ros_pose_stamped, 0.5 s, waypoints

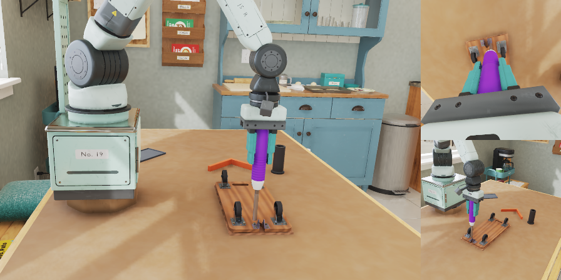R 385 -210 188, -1 -1 -100, -100 3 1, 32. Camera 144 -1026 453, 14 95 -26, 99 -14 4
pose: {position: {x: 0.3847, y: -0.2097, z: 0.1882}, orientation: {x: 0.696, y: -0.718, z: 0.002, w: 0.006}}
gripper: {position: 0.0316}

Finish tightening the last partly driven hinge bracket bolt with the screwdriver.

pose: {position: {x: 0.3851, y: -0.2093, z: 0.1804}, orientation: {x: 0.696, y: -0.718, z: 0.004, w: 0.008}}
gripper: {position: 0.0004}
